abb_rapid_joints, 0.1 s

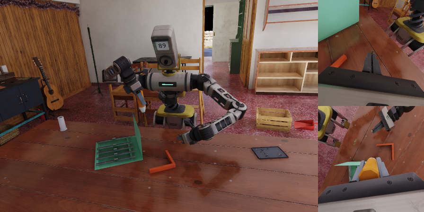R joints 111 17 -84 60 -55 106 103, 470 -46 1074, -24 28 -93, 76 65 0, 32. L joints 59 46 -68 86 -50 89 -92, 380 122 833, -51 -70 -49, -81 59 0, 1. Torso joints 307. Base. Camera 1347 304 1417, -89 -27 -37, -26 96 -6
T_ROB_R: MoveAbsJ [110.6,16.7,-84.0,60.2,-55.0,106.4,102.9], vmax, fine, tool0;
T_ROB_R: g_MoveTo 32.4;
T_ROB_L: MoveAbsJ [59.2,45.8,-67.8,85.6,-50.3,88.7,-91.9], vmax, fine, tool0;
T_ROB_L: g_MoveTo 1.5;
Set_torso [307.2];
Set_base [0.0,0.0,0.0];

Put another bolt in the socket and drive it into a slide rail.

T_ROB_R: MoveAbsJ [111.0,17.2,-83.6,72.3,-54.5,101.5,110.7], vmax, fine, tool0;
T_ROB_R: g_MoveTo 22.6;
T_ROB_L: MoveAbsJ [56.8,40.0,-66.9,83.8,-47.6,84.2,-89.9], vmax, fine, tool0;
T_ROB_L: g_MoveTo 0.3;
